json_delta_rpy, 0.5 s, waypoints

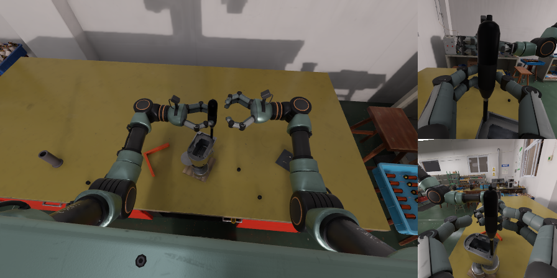R 532 -8 359, -10 99 0, 99 10 0, 48, tips 0 -33 129, 12 32 131, -12 32 131. L 535 40 316, -3 -100 0, -100 3 0, 26, tips 0 21 145, 12 -22 146, -12 -22 147. Base. Camera 123 7 824, 54 5 -84, 10 -100 0

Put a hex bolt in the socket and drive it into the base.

{"right": {"position": {"x": 0.8, "y": -0.2, "z": 0.6}, "rotation": {"roll": 0.3, "pitch": 0.5, "yaw": -0.5}, "thumb": {"thumb_x": 0.0, "thumb_y": 0.1, "thumb_z": 0.0}, "index": {"index_x": 0.0, "index_y": 0.1, "index_z": -0.1}, "middle": {"middle_x": 0.0, "middle_y": -0.1, "middle_z": -0.1}}, "left": {"position": {"x": 0.0, "y": 0.0, "z": 12.0}, "rotation": {"roll": 0.1, "pitch": 0.0, "yaw": 0.2}, "grip": 0.09, "thumb": {"thumb_x": 0.0, "thumb_y": -24.6, "thumb_z": -10.6}, "index": {"index_x": 0.0, "index_y": 19.3, "index_z": -6.3}, "middle": {"middle_x": 0.0, "middle_y": 19.3, "middle_z": -7.3}}, "base": {"forward": 0.0, "left": 0.1, "turn_left": 0.0}}
